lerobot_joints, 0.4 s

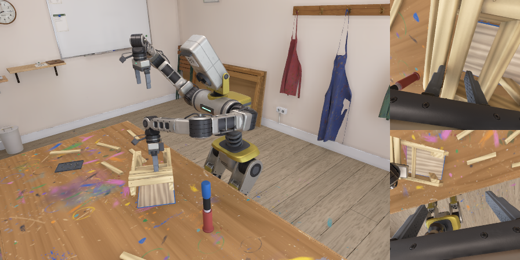R joints 151 38 -107 85 -44 115 -130, 348 -204 497, 0 0 -100, 0 -100 0, 110. L joints 103 14 -103 93 -90 95 -129, 454 67 176, 15 31 -94, -41 -84 -34, 37. Torso joints 364. Base. Camera 879 1106 868, -48 -77 -42, -83 55 -6
{"right_j1.pos": 150.6, "right_j2.pos": 38.2, "right_j3.pos": -106.9, "right_j4.pos": 85.0, "right_j5.pos": -43.9, "right_j6.pos": 115.5, "right_j7.pos": -129.5, "right_grip.pos": 100, "left_j1.pos": 103.0, "left_j2.pos": 13.8, "left_j3.pos": -103.1, "left_j4.pos": 92.9, "left_j5.pos": -90.4, "left_j6.pos": 95.3, "left_j7.pos": -129.0, "left_grip.pos": 34, "t1.pos": 363.7, "forward.pos": 0.0, "left.pos": 0.0, "turn_left.pos": 0.0}

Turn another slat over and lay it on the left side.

{"right_j1.pos": 150.3, "right_j2.pos": 38.6, "right_j3.pos": -107.2, "right_j4.pos": 85.5, "right_j5.pos": -44.3, "right_j6.pos": 115.0, "right_j7.pos": -128.8, "right_grip.pos": 100, "left_j1.pos": 103.5, "left_j2.pos": 14.0, "left_j3.pos": -102.5, "left_j4.pos": 92.8, "left_j5.pos": -89.8, "left_j6.pos": 95.8, "left_j7.pos": -129.3, "left_grip.pos": 34, "t1.pos": 363.7, "forward.pos": 0.0, "left.pos": 0.0, "turn_left.pos": 0.0}
